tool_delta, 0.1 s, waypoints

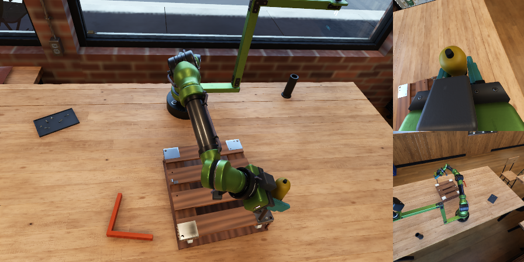R 255 567 304, 81 58 10, 12 0 -99, 40. Camera 778, 6 74 67, 100 -8 0

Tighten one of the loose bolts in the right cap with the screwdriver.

R497500502499500501484
